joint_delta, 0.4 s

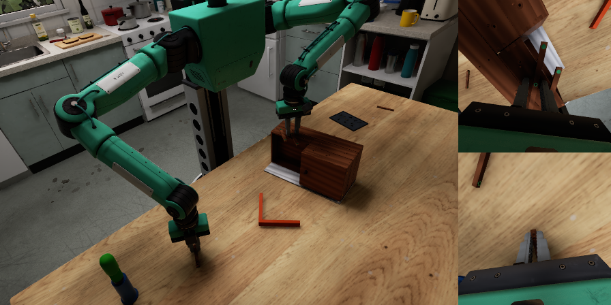R joints 73 75 -105 95 -97 60 -129, 489 -534 776, 0 0 -100, 49 87 0, 9. L joints 102 11 -113 109 95 -67 61, 456 -37 936, 0 0 -100, -56 -83 0, 21. Torso joints 655. Base. Camera 1002 -740 1544, -63 47 -61, 65 75 -10

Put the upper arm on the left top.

R526520539534579545483491 L503554546497563500492505 B500500500
